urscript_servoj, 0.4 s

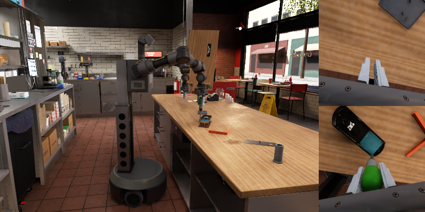R joints 111 24 -125 95 -62 16 -58, 563 -227 949, 2 1 -100, 61 -79 1, 35. L joints 109 42 -123 120 -65 2 0, 450 297 912, 0 0 -100, 27 -96 0, 11. Torso joints 726. Base. Camera 375 -1977 1272, -8 98 -19, 100 8 0
servoj([1.9443, 0.4212, -2.1818, 1.6629, -1.0787, 0.2851, -1.0142]) # right
rq_move(174) # right
servoj([1.9030, 0.7300, -2.1542, 2.1024, -1.1419, 0.0395, 0.0035]) # left
rq_move(229) # left
set_torso([0.726])
set_base([0.000, 0.000, 0.0000])

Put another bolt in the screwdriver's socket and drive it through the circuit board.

servoj([1.9414, 0.4342, -2.1799, 1.6746, -1.0707, 0.2744, -1.0137]) # right
rq_move(255) # right
set_base([0.000, 0.000, -0.0002])
